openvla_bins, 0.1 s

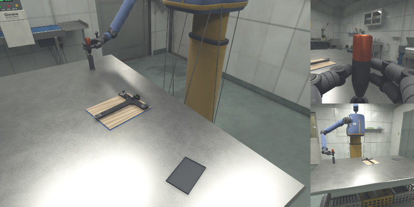R -503 -432 1576, -21 49 -85, -98 -11 17, 29, tips 0 -28 176, 15 23 178, -15 23 178. Base. Camera 669, 0 -84 -54

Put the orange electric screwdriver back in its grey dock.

128 131 129 128 128 128 24 128 128 128 128 128 128 128 128 128 128 128 128
